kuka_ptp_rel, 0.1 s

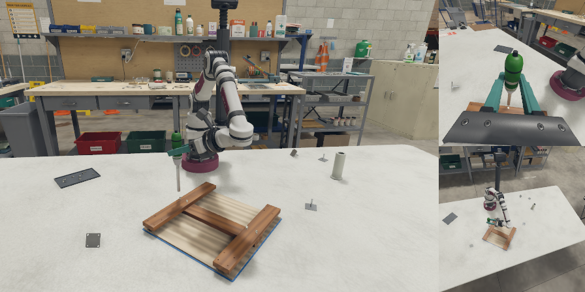R joints -9 49 82 -87 133 -80, 328 -94 967, -59 -70 -41, -77 64 0, 31. Camera 1093 -66 1278, -92 13 -36, 13 99 2

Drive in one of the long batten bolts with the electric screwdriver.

PTP_REL {A1 -0.05, A2 0.44, A3 -0.25, A4 0.22, A5 -0.21, A6 0.30}
GRIP(0.1)
